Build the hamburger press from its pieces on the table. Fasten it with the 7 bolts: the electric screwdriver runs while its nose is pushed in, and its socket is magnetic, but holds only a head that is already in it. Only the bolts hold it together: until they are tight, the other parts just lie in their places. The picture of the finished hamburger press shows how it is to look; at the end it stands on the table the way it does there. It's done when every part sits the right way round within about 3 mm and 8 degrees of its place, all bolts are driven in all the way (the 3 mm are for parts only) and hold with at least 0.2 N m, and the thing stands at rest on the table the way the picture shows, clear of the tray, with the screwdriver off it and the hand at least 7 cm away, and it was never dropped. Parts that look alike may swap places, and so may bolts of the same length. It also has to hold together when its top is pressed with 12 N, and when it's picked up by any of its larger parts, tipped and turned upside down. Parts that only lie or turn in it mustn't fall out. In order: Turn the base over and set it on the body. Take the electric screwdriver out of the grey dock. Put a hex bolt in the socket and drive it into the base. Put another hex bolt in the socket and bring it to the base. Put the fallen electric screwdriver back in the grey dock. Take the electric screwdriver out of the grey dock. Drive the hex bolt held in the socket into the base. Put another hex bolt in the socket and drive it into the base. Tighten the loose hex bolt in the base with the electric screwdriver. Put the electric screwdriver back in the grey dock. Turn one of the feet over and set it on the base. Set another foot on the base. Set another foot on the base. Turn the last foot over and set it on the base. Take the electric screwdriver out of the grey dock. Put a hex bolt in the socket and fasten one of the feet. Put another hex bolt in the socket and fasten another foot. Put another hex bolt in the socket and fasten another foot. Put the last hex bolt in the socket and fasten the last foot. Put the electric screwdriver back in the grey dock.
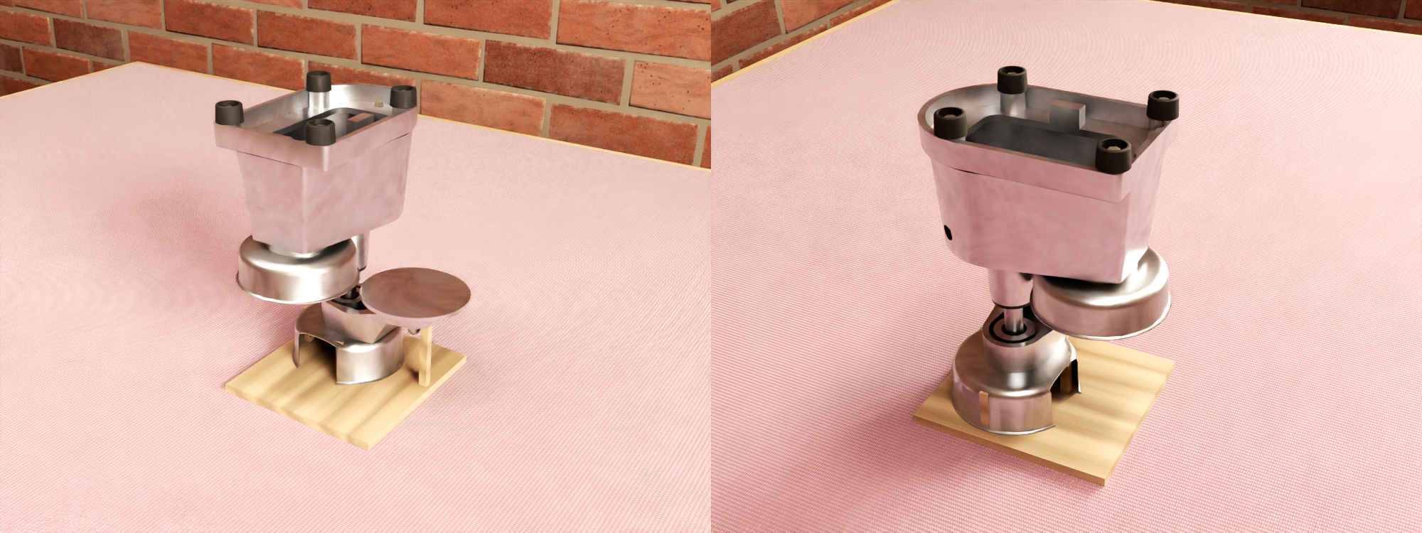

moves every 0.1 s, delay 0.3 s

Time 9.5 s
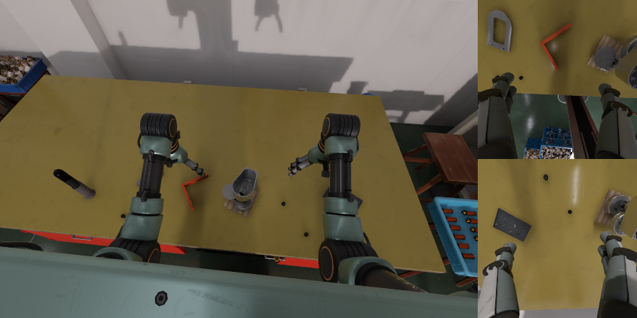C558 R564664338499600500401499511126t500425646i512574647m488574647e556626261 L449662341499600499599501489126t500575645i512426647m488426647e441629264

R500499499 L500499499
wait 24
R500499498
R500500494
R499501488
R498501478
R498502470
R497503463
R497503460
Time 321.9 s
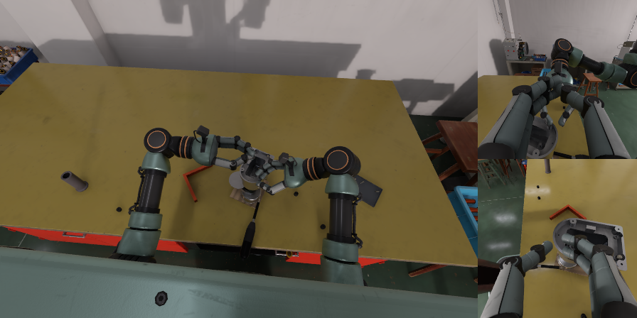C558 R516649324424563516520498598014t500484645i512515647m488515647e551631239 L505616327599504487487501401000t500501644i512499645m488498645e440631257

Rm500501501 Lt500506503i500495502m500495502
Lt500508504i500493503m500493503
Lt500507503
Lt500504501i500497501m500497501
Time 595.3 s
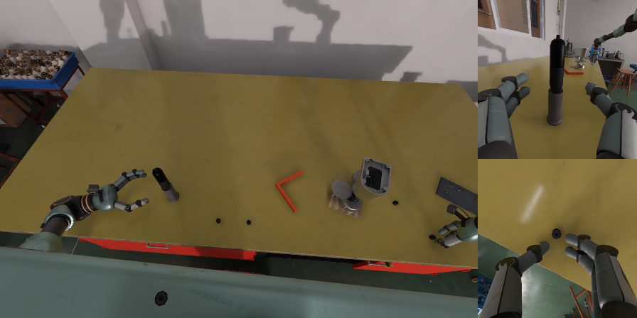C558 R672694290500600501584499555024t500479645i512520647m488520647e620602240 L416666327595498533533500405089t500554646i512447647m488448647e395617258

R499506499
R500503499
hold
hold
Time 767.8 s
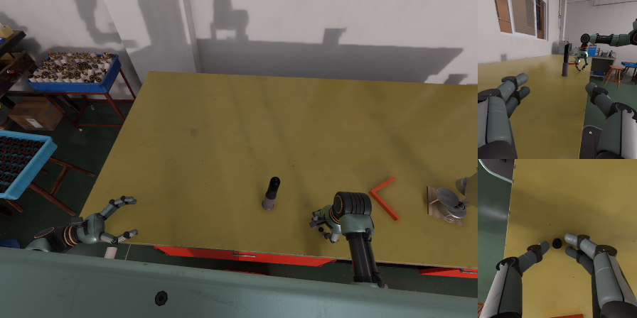C558 R573696298499600501468499595024t500479646i512520647m488520647e566631219 L414666302595498533533500405089t500554646i512447647m488448647e387611235

hold
hold
hold
hold
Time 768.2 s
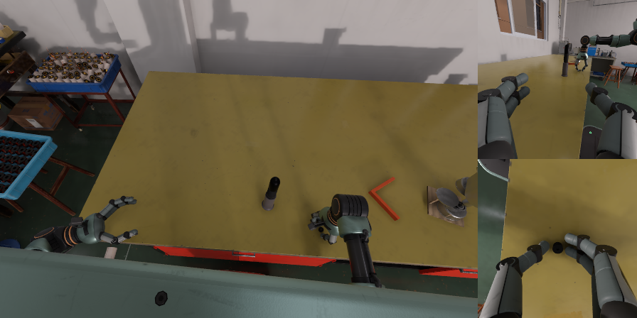C558 R573699298499600501468499595024t500479646i512519647m488520647e566631219 L414666302595498533533500405089t500554646i512447647m488448647e387611235

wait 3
R501500499
hold
Rt500506500i500494500m500495500
hold
Ri500494500m500495500
Rt500506500i500493500m500495500
Rt500506500i500493500m500495500
Rt500501499i500493499m500499499
Rt500500499i500493499m500499499
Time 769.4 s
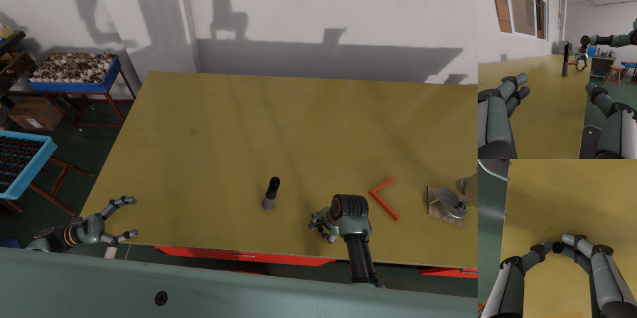C558 R573698298499600501468499595014t500484646i512514647m488515647e566631219 L414666302595498533533500405089t500554646i512447647m488448647e387611235

R500501500t500505498i500497498m500495498
Rt500508498i500497498m500493498
Rt500512496i500496497m500491497
Rm500491497
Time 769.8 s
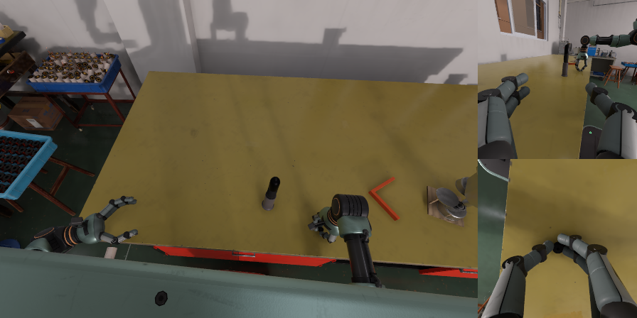C558 R573699298499600501468499595009t500485646i512507647m488515647e566631219 L414666302594498533533500405089t500554646i512447647m488448647e387611235

Rt500509497m500490497
Rt500508497i500499500m500491497
R501498499
R501496499
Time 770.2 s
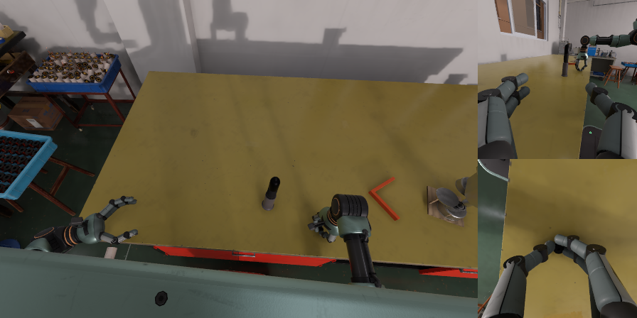C558 R573699298500600501468499595004t500488645i512503644m488515647e566631219 L414666302595498533533500405089t500554646i512447647m488448647e387612235

R501493500500503500500m500489496
R500491500500506500500
R500492501500514500500
R500495501500523501500
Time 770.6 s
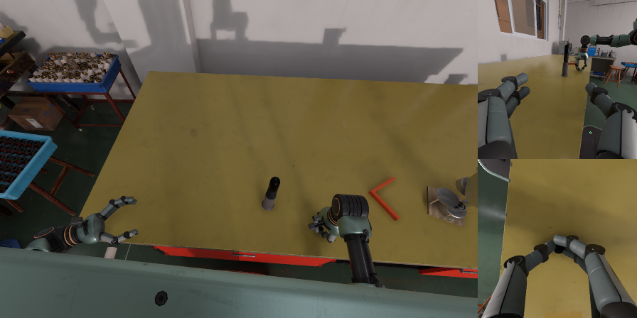C558 R573698298499600501469499595003t500489645i512502644m488516647e566631219 L414666302595498533533500405089t500554646i512447647m488448647e387611235

R501497501500530501500
R502499501500534500500t500507497
R502500501501535501500
R501500501502534503500
